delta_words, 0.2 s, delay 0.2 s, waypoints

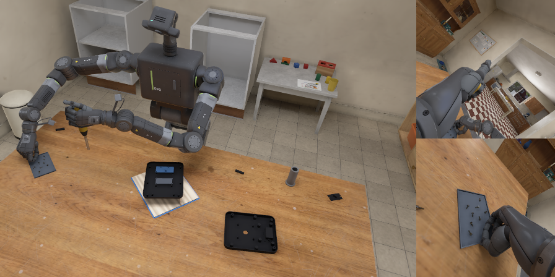R -763 1122 1098, 0 100 0, -1 0 -100, 0, tips 18 39 106, 19 51 108, 6 45 64, -10 42 57, -22 42 52. L -496 733 1024, -85 -10 52, 50 15 85, 0, tips 66 -95 79, 22 -46 80, 5 -41 78, -11 -42 76, -29 -48 75. Base. Camera 1126, 5 65 76, 100 -7 0

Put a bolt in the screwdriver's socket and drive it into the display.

R up 20 tipright 1t503521486i505481485m500500499r500501499l501499500 L up 2 tipaway 0t498499500i500500497m500500495r500499498l500500499 B500500500
